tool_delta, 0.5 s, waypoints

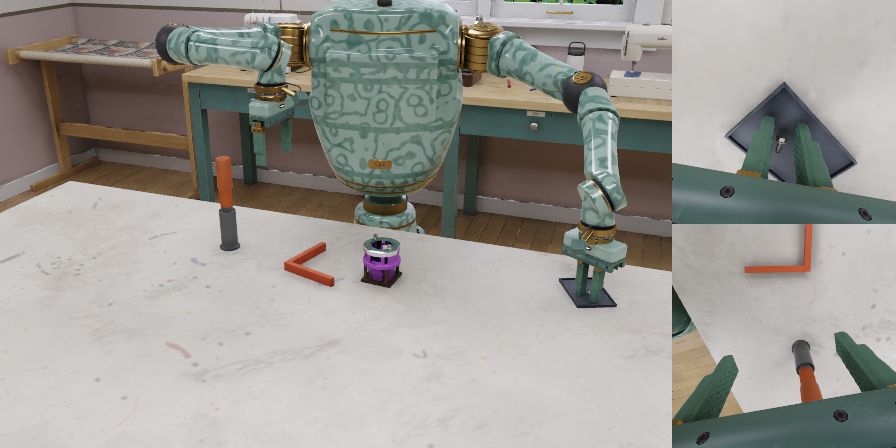R -141 464 1450, -1 100 0, -44 0 -90, 96. L 491 690 1221, 0 100 0, -59 0 80, 20. Base. Camera 705, -1 40 92, 100 1 0

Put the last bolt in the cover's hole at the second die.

R500500500 L500500501500500500480 B500500500
